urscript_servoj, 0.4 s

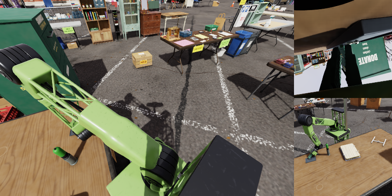R joints -21 58 142 -161 80 7, 740 176 14, 88 0 -47, 0 100 0, 10. Torso joints 626. Base. Camera -1 138 790, 51 -49 -71, -70 -72 0
servoj([-0.3603, 1.0044, 2.4757, -2.8120, 1.3988, 0.1213])
rq_move(230)
set_torso([0.626])
set_base([0.000, 0.000, 0.0000])

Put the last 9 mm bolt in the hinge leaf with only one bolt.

servoj([-0.3606, 1.0147, 2.4731, -2.8126, 1.4065, 0.1238])
set_base([0.000, 0.000, -0.0005])
